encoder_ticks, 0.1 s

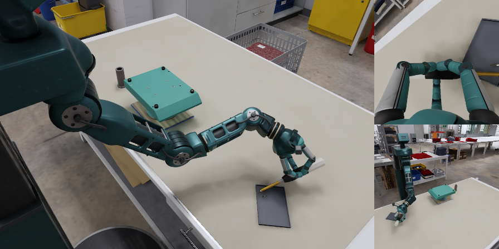R joints 15 38 67 -65 -57 -132, 623 -320 73, 11 -64 -76, -51 63 -59, 16, tips 0 -8 143, 6 4 144, -29 17 153. Torso joints 546. Base. Camera -33 -556 813, 46 59 -67, 79 -61 1
2218,2480,2812,1312,1402,544,16,0,-8,143,6,4,144,-29,17,153,546,0,0,2048

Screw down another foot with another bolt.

2219,2505,2783,1311,1404,548,1,0,-4,141,-7,-3,134,10,-5,129,546,0,0,2048
